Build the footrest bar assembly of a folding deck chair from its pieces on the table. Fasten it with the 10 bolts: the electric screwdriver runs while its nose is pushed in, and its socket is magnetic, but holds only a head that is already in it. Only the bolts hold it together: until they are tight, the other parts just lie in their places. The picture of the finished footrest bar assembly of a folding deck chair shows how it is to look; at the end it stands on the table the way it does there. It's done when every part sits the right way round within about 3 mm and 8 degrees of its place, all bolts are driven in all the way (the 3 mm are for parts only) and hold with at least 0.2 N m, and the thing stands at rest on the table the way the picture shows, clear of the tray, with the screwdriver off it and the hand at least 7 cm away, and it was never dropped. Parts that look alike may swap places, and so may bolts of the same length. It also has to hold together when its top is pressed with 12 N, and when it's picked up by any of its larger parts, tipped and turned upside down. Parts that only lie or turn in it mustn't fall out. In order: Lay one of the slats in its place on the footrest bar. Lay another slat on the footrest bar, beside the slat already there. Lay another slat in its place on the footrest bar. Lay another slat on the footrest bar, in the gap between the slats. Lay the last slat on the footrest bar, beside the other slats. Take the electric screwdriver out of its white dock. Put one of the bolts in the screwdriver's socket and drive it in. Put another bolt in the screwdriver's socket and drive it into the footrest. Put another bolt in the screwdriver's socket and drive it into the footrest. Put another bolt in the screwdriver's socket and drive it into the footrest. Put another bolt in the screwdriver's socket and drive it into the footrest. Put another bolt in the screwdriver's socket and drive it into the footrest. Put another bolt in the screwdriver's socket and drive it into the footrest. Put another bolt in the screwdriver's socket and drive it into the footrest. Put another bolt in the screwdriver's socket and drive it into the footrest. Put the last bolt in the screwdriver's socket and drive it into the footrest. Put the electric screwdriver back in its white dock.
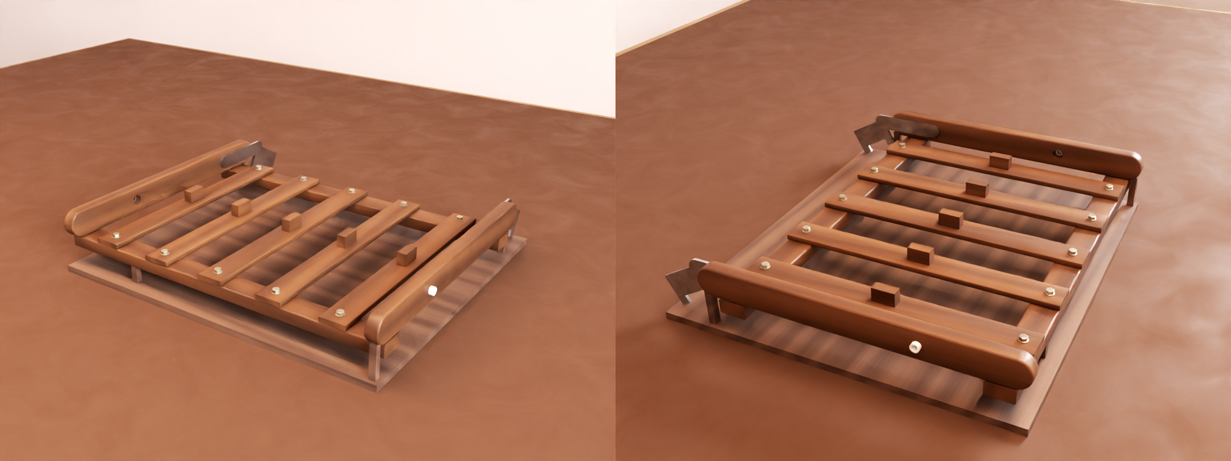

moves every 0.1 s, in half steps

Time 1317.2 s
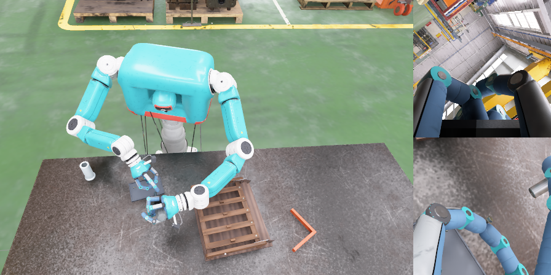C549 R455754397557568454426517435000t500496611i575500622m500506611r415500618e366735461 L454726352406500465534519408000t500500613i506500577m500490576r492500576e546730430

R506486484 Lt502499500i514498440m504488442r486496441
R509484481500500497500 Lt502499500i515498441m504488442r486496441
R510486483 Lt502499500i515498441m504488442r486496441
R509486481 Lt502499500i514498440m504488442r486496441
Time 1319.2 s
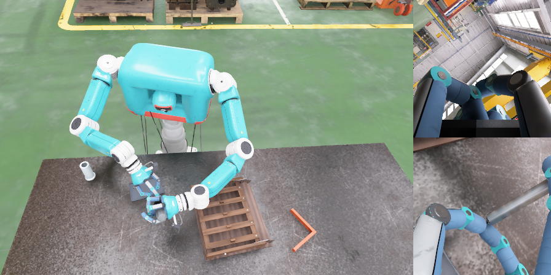C549 R458749387555573461426522436000t500496611i575500621m500506611r415500618e375726454 L454726352406500465534519408000t500500613i506500576m500490576r492500576e546730430

Lt502499500i515498441m504488442r486496441
Lt502499499i515498441m504488442r486496442
Lt502499499i515498441m504488442r486496441
Lt502499499i515498441m504488442r486496442
Lt502500500i515498441m504488442r486496441
Lt502500500i515498441m504488442r486496442
Lt502500500i515498441m504488442r486496441
Lt502500500i515498441m504488442r486496442
Lt502499500i515498441m504488442r486496441
Lt502499500i515498441m504488442r486496442
Lt502499500i515498441m504488442r486496441
Lt502499500i515498441m504488442r486496442
Lt502500500i515498441m504488442r486496441
Lt502500499i515498441m504488442r486496442
Lt502500499i515498441m504488442r486496441
Lt502500500i515498441m504488442r486496442
Lt502500500i515498441m504488442r486496441
Lt502499500i515498441m504488442r486496442
Lt502499500i515498441m504488442r486496441
Lt502499500i515498441m504488442r486496442
Lt502499500i515498441m504488442r486496441
Lt502499499i515498441m504488442r486496442
Lt502500499i515498441m504488442r486496441
Lt502500500i515498441m504488442r486496442
Lt502500500i515498441m504488442r486496441
Lt502500500i515498441m504488442r486496442
Lt502499500i515498441m504488442r486496441
Lt502499500i515498441m504488442r486496442
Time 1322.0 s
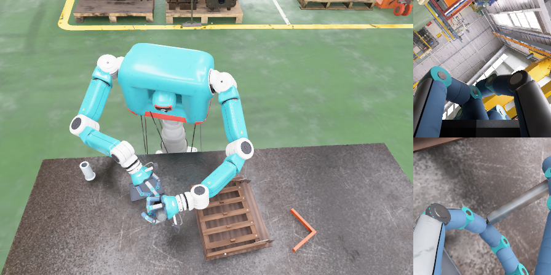C549 R458749387555574461426522436000t500496611i575500621m500506611r415500618e375726453 L454726352406500466534519408000t500499614i506500576m500490576r492500576e546730430

Lt502499500i515498441m504488442r486496441
Lt502500499i515498441m504488442r486496442
Lt502500499i515498441m504488442r486496441
Lt502500500i515498441m504488442r486496442
Lt502499500i515498441m504488442r486496441
Lt502499500i515498441m504488442r486496442
Lt502499500i515498441m504488442r486496441
Lt502499500i515498441m504488442r486496442
Lt502500500i515498441m504488442r486496441
Lt502500499i515498441m504488442r486496442
Lt502500499i515498441m504488442r486496441
Lt502500500i515498441m504488442r486496442
Lt502499500i515498441m504488442r486496441
Lt502499500i515498441m504488442r486496442
Lt502499500i515498441m504488442r486496441
Lt502499500i515498441m504488442r486496442
Lt502500500i515498441m504488442r486496441
Lt502500499i515498441m504488442r486496442
Lt502500499i515498441m504488442r486496441
Lt502500500i515498441m504488442r486496442
Lt502499500i515498441m504488442r486496441
Lt502499500i515498441m504488442r486496442
Lt502499500i515498441m504488442r486496441
Lt502499500i515498441m504488442r486496442
Lt502500499i515498441m504488442r486496441
Lt502500499i515498441m504488442r486496442
Lt502500500i515498441m504488442r486496441
Lt502500500i515498441m504488442r486496442
Lt502499500i515498441m504488442r486496441
Lt502499500i515498441m504488442r486496442
Lt502499500i515498441m504488442r486496441
Lt502499500i515498441m504488442r486496442
Lt502499499i515498441m504488442r486496441
Lt502499499i515498441m504488442r486496442
Lt502500499i515498441m504488442r486496441
Lt502500500i515498441m504488442r486496442
Lt502500500i515498441m504488442r486496441
Lt502500500i515498441m504488442r486496442
Lt502500500i515498441m504488442r486496441
Lt502500500i515498441m504488442r486496442
Lt502499500i515498441m504488442r486496441
Lt502499500i515498441m504488442r486496442
Lt502499500i515498441m504488442r486496441
Lt502499499i515498441m504488442r486496442
Lt502499499i515498441m504488442r486496441
Lt502500500i515498441m504488442r486496442
Lt502500500i515498441m504488442r486496441
Lt502500500i515498441m504488442r486496442
Lt502500500i515498441m504488442r486496441
Lt502500500i515498441m504488442r486496442
Lt502500500i515498441m504488442r486496441
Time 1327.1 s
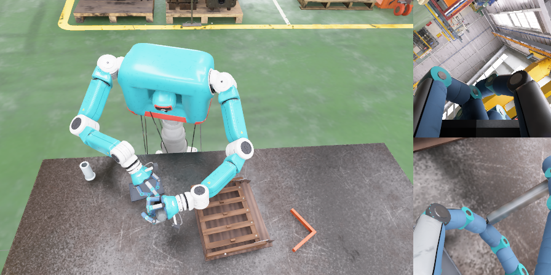C549 R458749387555574461426522436000t500496611i575500621m500506611r415500618e375726453 L454726352406500466534519408000t500499614i506500576m500490576r492500576e546730430

Lt502500500i515498441m504488442r486496442
Lt502499500i515498441m504488442r486496441
Lt502499500i515498441m504488442r486496442
Lt502499499i515498441m504488442r486496441
Lt502499499i515498441m504488442r486496442
Lt502500499i515498441m504488442r486496441
Lt502500500i515498441m504488442r486496442
Lt502500500i515498441m504488442r486496441
Lt502500500i515498441m504488442r486496442
Lt502499500i515498441m504488442r486496441
Lt502499500i515498441m504488442r486496442
Lt502499500i515498441m504488442r486496441
Lt502499500i515498441m504488442r486496442
Lt502500500i515498441m504488442r486496441
Lt502500500i515498441m504488442r486496442
Lt502500499i515498441m504488442r486496441
Lt502500499i515498441m504488442r486496442
Lt502500500i515498441m504488442r486496441
Lt502499500i515498441m504488442r486496442
Lt502499500i515498441m504488442r486496441
Lt502499500i515498441m504488442r486496442
Lt502499500i515498441m504488442r486496441
Lt502499500i515498441m504488442r486496442
Lt502500499i515498441m504488442r486496441
Lt502500499i515498441m504488442r486496442
Lt502500500i515498441m504488442r486496441
Lt502500500i515498441m504488442r486496442
Lt502500500i515498441m504488442r486496441
Lt502499500i515498441m504488442r486496442
Lt502499500i515498441m504488442r486496441
Lt502499500i515498441m504488442r486496442
Lt502499499i515498441m504488442r486496441
Lt502499499i515498441m504488442r486496442
Lt502500499i515498441m504488442r486496441
Lt502500500i515498441m504488442r486496442
Lt502500500i515498441m504488442r486496441
Lt502500500i515498441m504488442r486496442
Lt502499500i515498441m504488442r486496441
Lt502499500i515498441m504488442r486496442
Lt502499500i515498441m504488442r486496441
Lt502500500i515498441m504488442r486496442
Lt502500500i515498441m504488442r486496441
Lt502500500i515498441m504488442r486496442
Lt502500499i515498441m504488442r486496441
Lt502499499i515498441m504488442r486496442
Lt502499500i515498441m504488442r486496441
Lt502499500i515498441m504488442r486496442
Lt503500500i515498441m504488442r486496441
Lt502500500i515498441m504488442r486496442
Lt502500500i515498441m504488442r486496441
Lt502499500i515498441m504488442r486496442
R501496502t500507494m500489492 Lt502499500i515498441m504488442r486496441
Rt500502498m500497498 Lt502499499i515498441m504488442r486496442
Rt500499500m500501500 Lt502500499i515498441m504488442r486496441
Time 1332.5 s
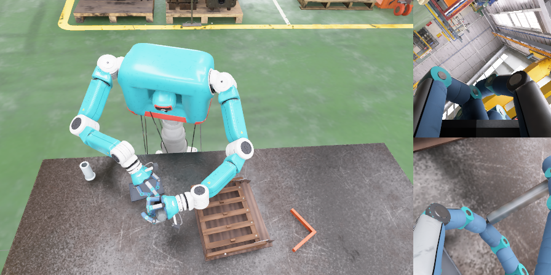C549 R458749387555574461426522436000t500495611i575500621m500506611r415500618e375726453 L454726352406500466534519408000t500499613i506500576m500490576r492500576e546730430

Rt500497500m500503500 Lt502500499i515498441m504488442r486496442
Rt500496500m500504500 Lt502500500i515498441m504488442r486496441
R500498503501500502500m500503500 Lt502500500i515498441m504488442r486496442
Ri503500499r499500499 Lt502499500i515498441m504488442r486496441
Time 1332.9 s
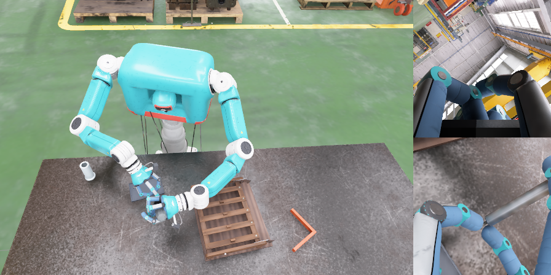C549 R458749387555574462426522436004t500491611i575500621m500509611r415500618e376726453 L454726352406500465534519408000t500500613i506500576m500490576r492500576e546730430

Rt500499500 Lt503499500i515498441m504488442r486496442
Ri503500499 Lt503499500i515498441m504488442r486496441
R497498507i501500499 L503492498t503499500i515498441m504488442r486496442
R493498515 L507486493499500498500t503499500i515498441m504488442r486496441
